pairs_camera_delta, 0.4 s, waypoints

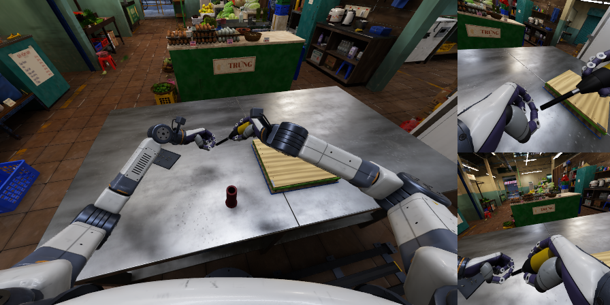R 30 -70 562, -68 27 68, 23 -80 55, 27, tips 15 24 124, 24 66 126, 6 66 125, -10 43 56, -22 42 51. L -62 -24 660, 73 61 31, -28 68 -68, 0, tips 18 -41 107, 19 -53 108, 7 -45 64, -10 -43 57, -22 -41 52. Base. Head 0 48. Camera 595, 0 -67 -74

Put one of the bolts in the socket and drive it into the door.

R: position x=+0 y=+0 z=-1 grip=-15 thumb thumb_x=+3 thumb_y=+29 thumb_z=-10 index index_x=-2 index_y=-14 index_z=-4 middle middle_x=-1 middle_y=-12 middle_z=-5 ring ring_x=+0 ring_y=+0 ring_z=+0 little little_x=+1 little_y=-1 little_z=+1 | L: position x=+0 y=+1 z=-3 grip=+1 thumb thumb_x=+0 thumb_y=-5 thumb_z=-3 index index_x=+0 index_y=+3 index_z=-2 middle middle_x=+0 middle_y=+0 middle_z=+0 ring ring_x=+0 ring_y=+0 ring_z=+0 little little_x=+0 little_y=+0 little_z=+0 | base forward=+0 left=+0 turn_left=+0.0
